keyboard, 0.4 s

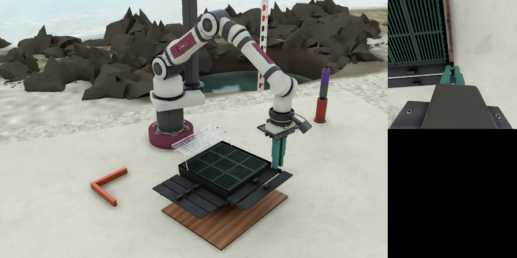R 228 667 1024, 0 100 0, 82 0 57, 9. Camera 773, -1 47 88, 100 3 0

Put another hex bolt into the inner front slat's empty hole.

> d4 r25 w13 q7
